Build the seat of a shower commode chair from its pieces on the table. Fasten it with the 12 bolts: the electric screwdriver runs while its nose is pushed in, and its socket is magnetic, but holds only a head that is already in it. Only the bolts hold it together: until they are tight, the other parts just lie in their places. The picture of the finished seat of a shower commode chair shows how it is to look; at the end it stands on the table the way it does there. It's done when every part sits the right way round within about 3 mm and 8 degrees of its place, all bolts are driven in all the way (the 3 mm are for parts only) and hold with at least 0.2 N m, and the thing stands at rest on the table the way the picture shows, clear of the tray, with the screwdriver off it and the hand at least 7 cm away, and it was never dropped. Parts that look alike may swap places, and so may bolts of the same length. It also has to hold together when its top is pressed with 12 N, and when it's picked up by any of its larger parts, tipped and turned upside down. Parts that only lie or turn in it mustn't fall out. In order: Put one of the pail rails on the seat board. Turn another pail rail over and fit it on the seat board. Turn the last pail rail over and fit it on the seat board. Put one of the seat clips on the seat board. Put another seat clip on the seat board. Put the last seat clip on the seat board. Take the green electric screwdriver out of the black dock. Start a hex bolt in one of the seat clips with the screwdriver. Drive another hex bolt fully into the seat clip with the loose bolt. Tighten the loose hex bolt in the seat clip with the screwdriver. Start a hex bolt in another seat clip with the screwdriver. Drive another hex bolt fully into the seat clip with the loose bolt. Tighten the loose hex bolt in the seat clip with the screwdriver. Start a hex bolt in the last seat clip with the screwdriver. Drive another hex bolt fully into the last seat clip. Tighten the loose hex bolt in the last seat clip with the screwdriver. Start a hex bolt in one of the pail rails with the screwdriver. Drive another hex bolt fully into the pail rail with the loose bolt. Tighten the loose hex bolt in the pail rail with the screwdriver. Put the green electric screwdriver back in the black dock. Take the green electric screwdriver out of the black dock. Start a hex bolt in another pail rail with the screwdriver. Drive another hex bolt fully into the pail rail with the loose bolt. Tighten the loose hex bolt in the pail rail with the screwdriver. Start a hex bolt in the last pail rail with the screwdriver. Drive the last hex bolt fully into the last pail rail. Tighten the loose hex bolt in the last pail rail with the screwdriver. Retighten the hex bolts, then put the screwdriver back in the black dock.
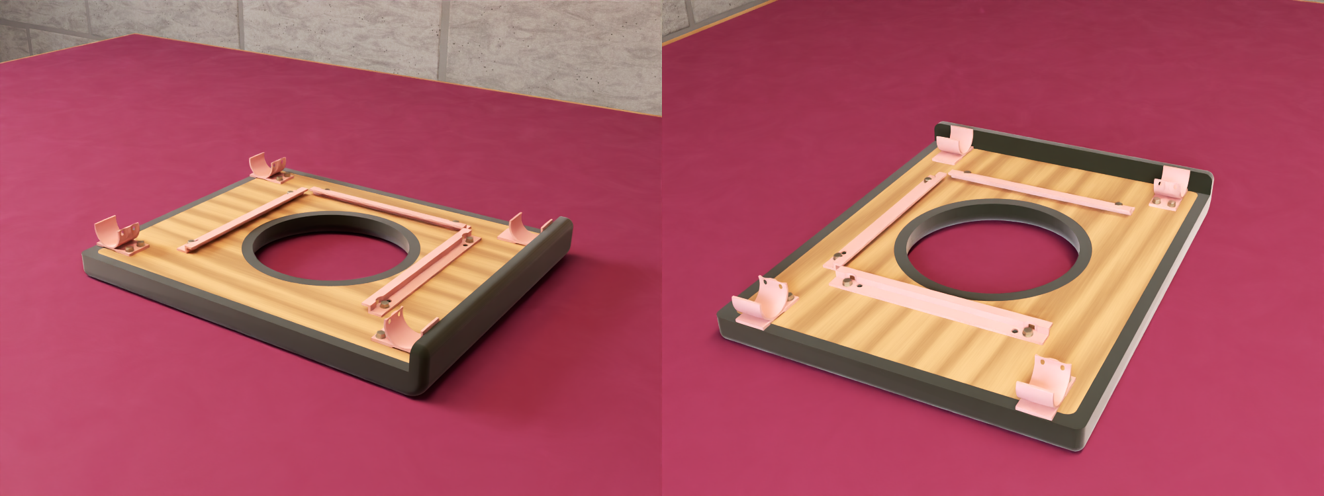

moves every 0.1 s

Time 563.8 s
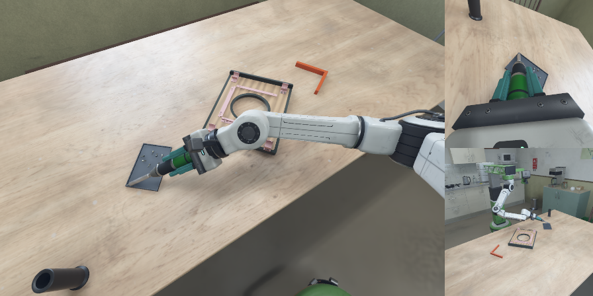C559 R466617306415552487458452577031e597580300 E469559

R497500498488506498500
R498500498480511497500
R498500498474515496500e498499497
R498500498470517496500
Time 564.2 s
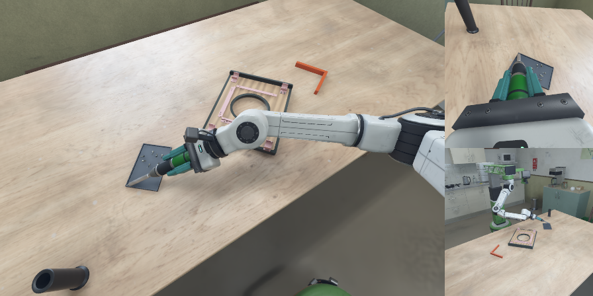C560 R465617305416552486469475592031e596579300 E469559

R498501498469518495500
R498501498468519496500
R498500498468519495500
R498500498468519495500
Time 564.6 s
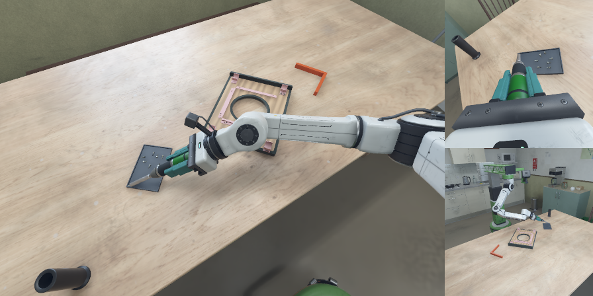C559 R461616305415552487497520598031e591577300 E469559

R498501498468519495500
R499501498467519495500
R498501499467519495500
R498501498468519495500
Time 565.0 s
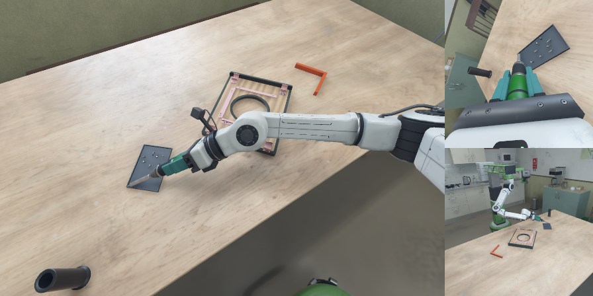C559 R461616305415552487526561575031e591575301 E469559

R498500498468519495500
R498500498468519495500e497500501
R498500498468518495500
R498499498468518495500
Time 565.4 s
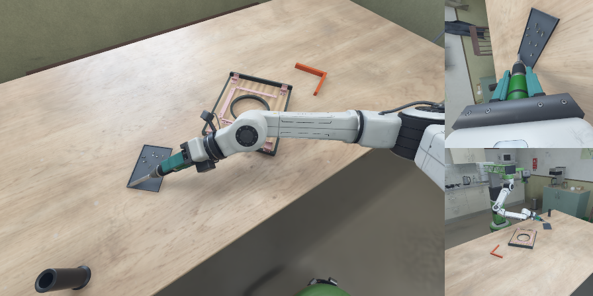C559 R461616305416552488547583532031e591574302 E469559

R498499498470517495500
R497498498473515496500
R497499498480511497500
R497499498488507499500
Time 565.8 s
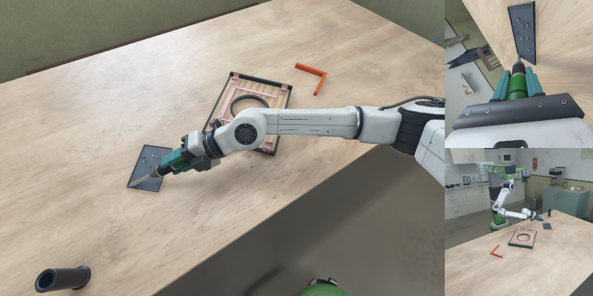C559 R461616305416553487555583489031e590572304 E469559

R499497498494503499500
R501493499497501499500
R499486498499500494500e493479516
R493478496502499487500
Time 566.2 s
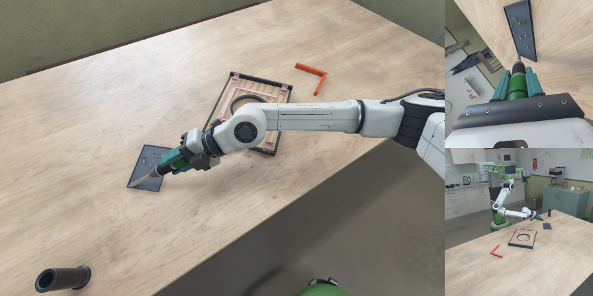C559 R461613305419557487558580483031e590568307 E469559

R482472494504499478500
R471469492505500470500
R463469491506501466500e400435534
R459473490507501465500
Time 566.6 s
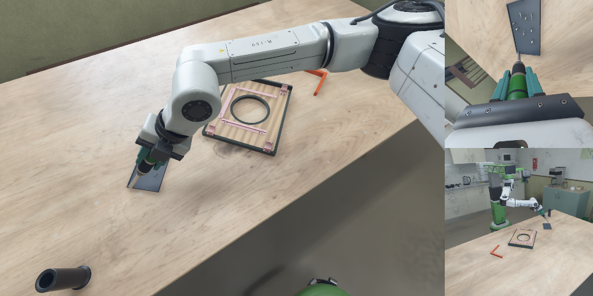C559 R450601302448585492585551488031e560540325 E469559

R458478489506500466500
R458482487505500469500
R464487487505500474500
R474492491504500482500
